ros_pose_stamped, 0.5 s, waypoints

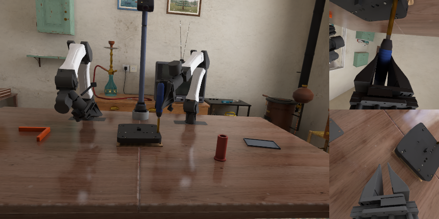R 269 -200 88, -32 58 -75, 52 77 38, 18. L 372 80 161, 75 -54 -38, 58 81 0, 30. Camera 1360 -9 386, -97 11 -23, 10 99 7
right_pose: {position: {x: 0.2694, y: -0.2000, z: 0.0878}, orientation: {x: -0.216, y: -0.910, z: -0.264, w: 0.236}}
right_gripper: {position: 0.0182}
left_pose: {position: {x: 0.3720, y: 0.0796, z: 0.1612}, orientation: {x: 0.254, y: 0.791, z: -0.171, w: 0.529}}
left_gripper: {position: 0.0298}

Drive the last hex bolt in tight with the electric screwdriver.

right_pose: {position: {x: 0.2694, y: -0.2000, z: 0.0876}, orientation: {x: -0.216, y: -0.911, z: -0.262, w: 0.236}}
left_pose: {position: {x: 0.3719, y: 0.0798, z: 0.1604}, orientation: {x: 0.254, y: 0.791, z: -0.171, w: 0.530}}
left_gripper: {position: 0.0198}
